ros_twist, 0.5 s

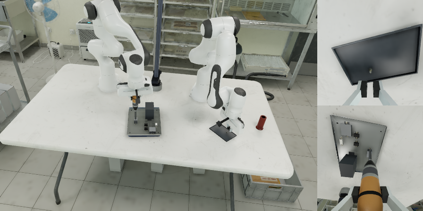R 474 -63 227, -16 -7 -98, 34 -94 1, 35. L 435 529 39, 0 0 -100, -87 -49 1, 10. Camera 1648 196 1075, -80 -8 -60, -13 99 4

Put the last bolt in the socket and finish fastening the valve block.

right_twist: {linear: {x: 0.000, y: 0.000, z: 0.000}, angular: {x: 0.00, y: 0.00, z: 0.00}}
right_gripper: {position: 0.000}
left_twist: {linear: {x: -0.002, y: 0.000, z: -0.038}, angular: {x: 0.00, y: 0.00, z: 0.01}}
left_gripper: {position: 0.010}
